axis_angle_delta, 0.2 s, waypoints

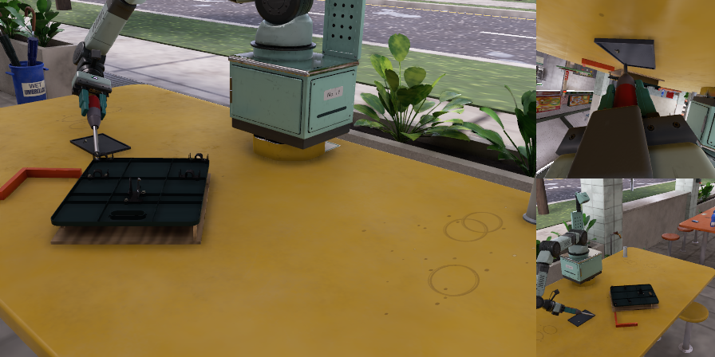R 322 -411 78, 44 75 -49, -89 29 -36, 35. Camera 1030 854 479, -69 -61 -39, -67 74 2

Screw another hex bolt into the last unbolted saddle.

position: 0.0 0.1 0.0; rotation: -0.13 -0.81 0.57 0.9; gripper: 2.5
